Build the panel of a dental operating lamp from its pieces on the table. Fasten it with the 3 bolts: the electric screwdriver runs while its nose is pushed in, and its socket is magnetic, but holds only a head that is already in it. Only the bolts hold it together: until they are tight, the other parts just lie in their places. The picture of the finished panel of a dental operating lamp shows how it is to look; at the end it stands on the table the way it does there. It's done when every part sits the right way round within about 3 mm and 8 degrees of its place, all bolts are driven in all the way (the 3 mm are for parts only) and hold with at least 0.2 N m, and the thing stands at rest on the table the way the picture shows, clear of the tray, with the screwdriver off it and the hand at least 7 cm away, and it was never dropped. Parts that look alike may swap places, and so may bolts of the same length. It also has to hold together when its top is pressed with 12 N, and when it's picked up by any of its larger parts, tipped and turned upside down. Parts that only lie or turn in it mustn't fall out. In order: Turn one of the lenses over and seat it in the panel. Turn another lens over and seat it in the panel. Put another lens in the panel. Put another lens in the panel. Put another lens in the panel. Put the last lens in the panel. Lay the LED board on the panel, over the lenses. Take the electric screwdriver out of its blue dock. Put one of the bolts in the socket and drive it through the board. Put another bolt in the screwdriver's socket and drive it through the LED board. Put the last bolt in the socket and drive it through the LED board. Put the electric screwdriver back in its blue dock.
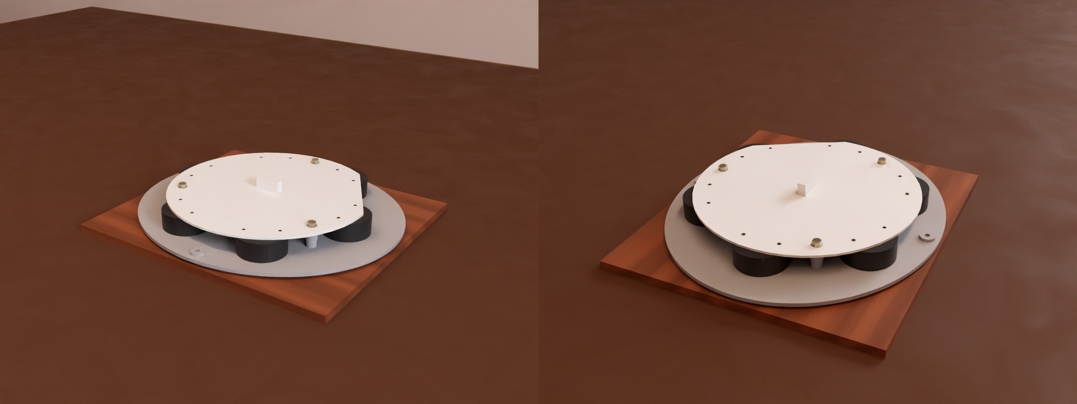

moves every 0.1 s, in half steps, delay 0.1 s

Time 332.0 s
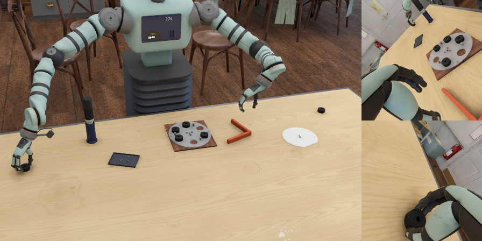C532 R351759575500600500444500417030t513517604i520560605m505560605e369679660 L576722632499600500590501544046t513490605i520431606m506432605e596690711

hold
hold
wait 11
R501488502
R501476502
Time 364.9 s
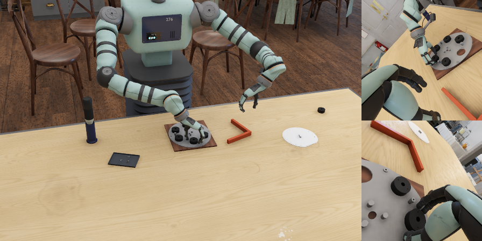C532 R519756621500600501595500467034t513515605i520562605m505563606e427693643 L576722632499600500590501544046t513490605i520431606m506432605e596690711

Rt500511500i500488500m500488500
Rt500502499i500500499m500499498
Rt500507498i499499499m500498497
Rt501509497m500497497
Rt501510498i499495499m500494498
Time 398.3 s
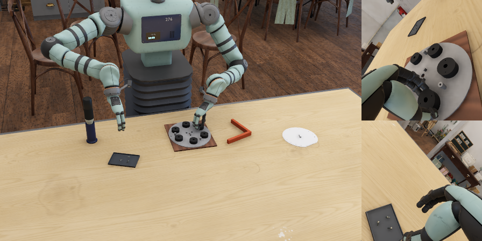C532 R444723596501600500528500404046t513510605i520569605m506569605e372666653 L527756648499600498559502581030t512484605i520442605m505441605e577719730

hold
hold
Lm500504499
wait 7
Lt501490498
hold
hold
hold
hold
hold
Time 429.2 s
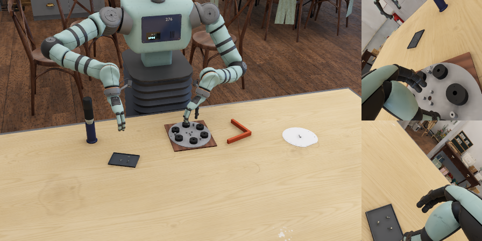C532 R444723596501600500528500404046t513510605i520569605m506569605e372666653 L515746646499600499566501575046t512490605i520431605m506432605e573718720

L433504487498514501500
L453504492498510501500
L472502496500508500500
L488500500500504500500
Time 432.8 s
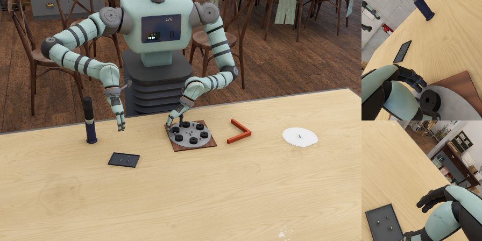C532 R444723596501600500528500404046t513510605i520569605m506569605e372666653 L499755642499600499575501566046t512490605i520431605m506432605e563720713

hold
L500498504
Lt500496500i500502500m499502500
L501498502t500490500i500508500m499508500
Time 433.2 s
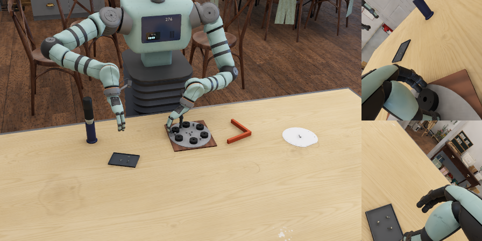C532 R444723596501600500528500404046t513510605i520569605m506569605e372666653 L499756642499600499575501566046t512490605i520432605m506432605e563721713

Lt500487500i500512500m500512500
Lt500488500i500512500m500512500
Lt500496500i500509500m500507500
Lt501495498i499500499m500501498
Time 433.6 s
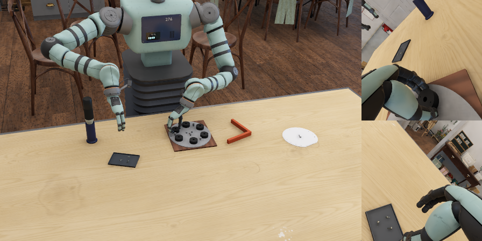C532 R444723596501600500528500404046t513510605i520569605m506569605e372666653 L499756642499600499575501566030t512483605i521441606m505440606e563721713

Lt501490498i499501499m500502498
Lt501490498i499500499
Lt501489498i499504499m500506499
Lt501490498i499505499
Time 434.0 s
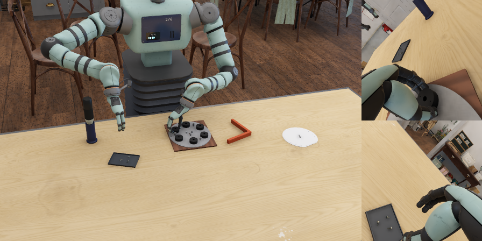C532 R444723596501600500528500404046t513510605i520569605m506569605e372666653 L499756642499600499575501566030t513482605i520439605m505439605e563721713

hold
Lm500506498
Lt500491498
hold
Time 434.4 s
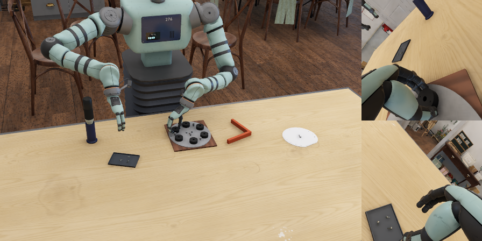C532 R444723596501600500528500404046t513510605i520569605m506569605e372666653 L499756642499600499575501566030t513482605i520440605m505439606e563721713

hold
hold
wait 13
Lt499490498
hold
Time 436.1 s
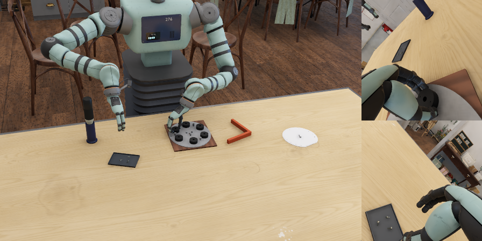C532 R444723596501600500528500404046t513510605i520569605m506569605e372666653 L499756642499600499575501566030t513482605i520440605m505440605e563721713

hold
Lt500490498i500504499
Lt501490498
hold
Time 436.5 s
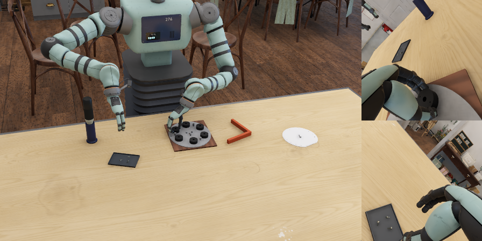C532 R444723596501600500528500404046t513510605i520569605m506569605e372666653 L499756642499600499575501566030t512482604i520440605m506439605e563721713

Lt500495499i500502500m500503499
Lt500499500i499500500m500501500
Lt500501500i500499500m500499500
Lt500501500i500498500m500498500
Lt500502500i500498500m500498500
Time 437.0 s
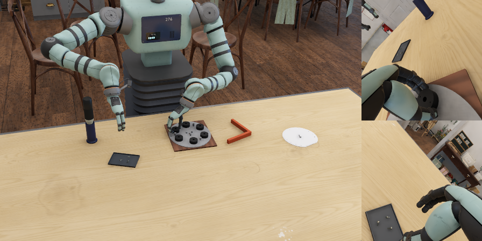C532 R444723596501600500528500404046t513510605i520569605m506569605e372666653 L499756642499600499575501566032t512484605i520440605m506439606e563721713

Lt500503500i500497500m500497500
Lt500506500i500493500m500494500
Lt501505500
hold
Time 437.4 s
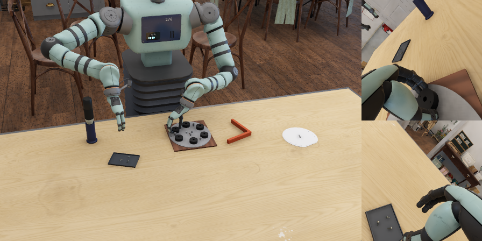C532 R444723596501600500528500404046t513510605i520569605m506569605e372666653 L499756642499600499575501566039t512487605i520436605m506435606e563721713

hold
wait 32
L501496502t500493500i499505500m500506500
Lt500488500i499511500m500511500
Lt500487500i500512500m500513500
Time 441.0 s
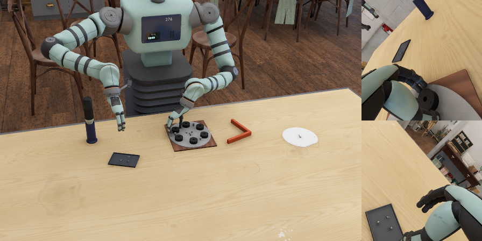C532 R444723596501600500528500404046t513510605i520569605m506569605e372666653 L499756642499600499575501566041t513487605i520434605m506434606e563721713

Lt500488500i500512500m500513500
Lt500498499i500500499m500502499
Lt501493498i499500499m499502498
Lt501490497i499501499m499503497
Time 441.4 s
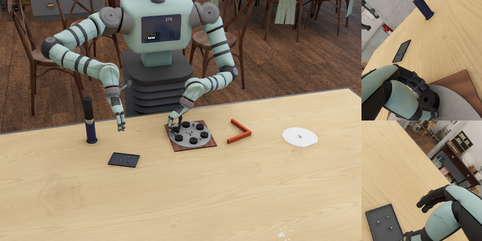C532 R444723596501600500528500404046t513510605i520569605m506569605e372666653 L499756642499600499575501566031t512484605i520440606m506440607e563721713

hold
Lt501490498i500505499m500506498
hold
hold
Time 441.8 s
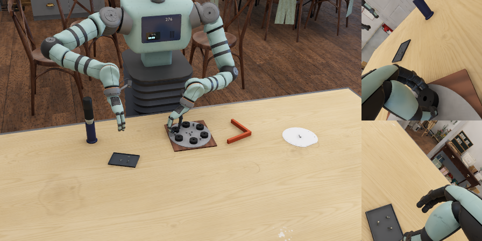C532 R444723596501600500528500404046t513510605i520569605m506569605e372666653 L499756642499600499575501566030t513482604i520440605m505439606e563721713

Lt500491498
hold
hold
hold
hold
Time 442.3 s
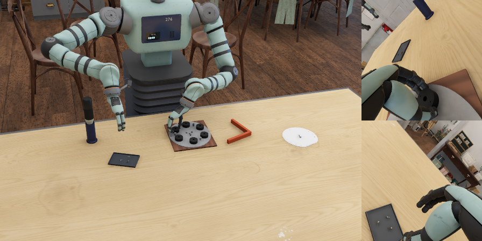C532 R444723596501600500528500404046t513510605i520569605m506569605e372666653 L499756642499600499575501566030t513482604i521440605m505439605e563721713

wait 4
L501498502500498500500
L501498502500496500500
L501496502500494500500
L501496502498494501500
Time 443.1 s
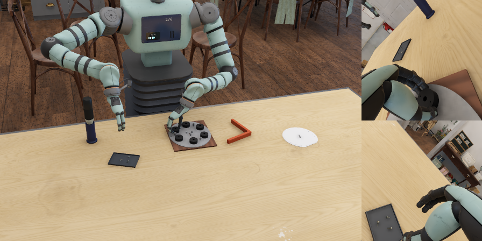C532 R444723596501600500528500404046t513510605i520569605m506569605e372666653 L499756642500600499573501568030t513482604i521440605m505439605e563721713

hold
L501498502500498500500i499504500
hold
L501498502
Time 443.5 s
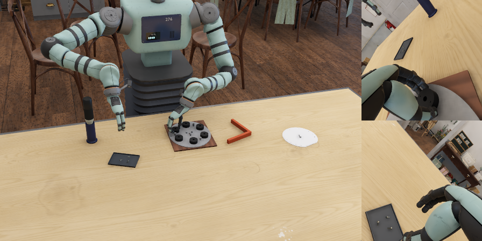C532 R444723596501600500528500404046t513510605i520569605m506569605e372666653 L499756642499600499572501570030t513482604i520440605m505439605e562721714

hold
hold
hold
hold
hold
Li499505499
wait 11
Lt500491499
hold
hold
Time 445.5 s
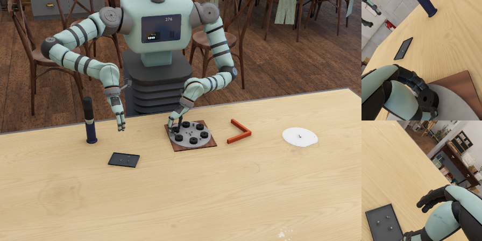C532 R444723596501600500528500404046t513510605i520569605m506569605e372666653 L499756642499600499572501570030t513483604i520440606m505440605e562721714

Lm501505499
hold
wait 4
Lt500492499i499503499m500504499
Lt500497500i500501500m500502500
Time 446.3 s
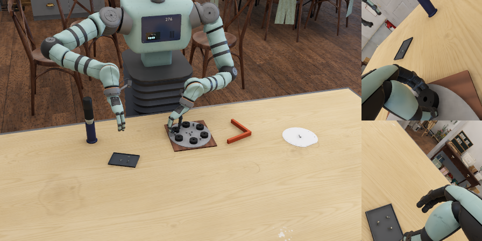C532 R444723596501600500528500404046t513510605i520569605m506569605e372666653 L499756642499600499572501570030t513483605i520440605m506440606e562721714

Lt500501500i500499500m500499500
Lt500501500i500499500m500499500
Lt500502500i500498500m500498500
Lt500502500i500497500m500497500
Lt500505500i500494500m500495500
Lt500506500i500493500m500494500
Lt500504500
Lm499498500
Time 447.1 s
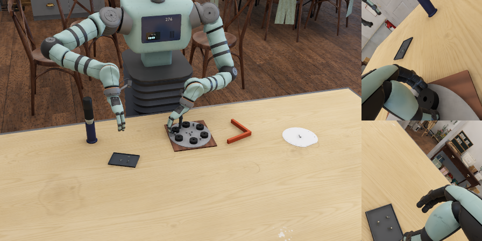C532 R444723596501600500528500404046t513510605i520569605m506569605e372666653 L499756642499600499572501570042t512488605i520434606m506434606e562721714

hold
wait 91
L501492502
L501484502e496502498
L501472502
